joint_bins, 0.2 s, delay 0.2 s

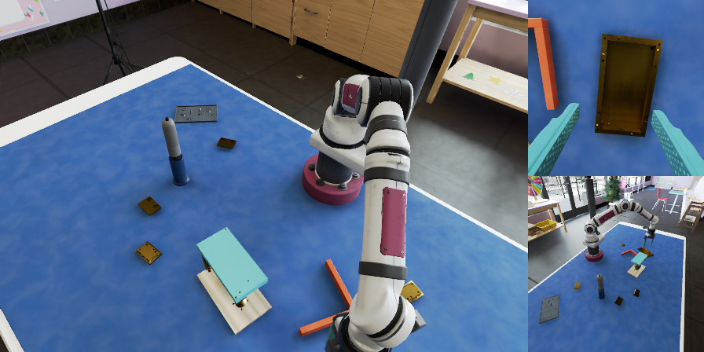R joints -35 53 66 -20 72 50, 421 299 94, 1 1 -100, 56 83 1, 80. Camera 628 296 724, -51 -46 -73, -68 73 2

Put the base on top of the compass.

127 133 126 129 125 130 127
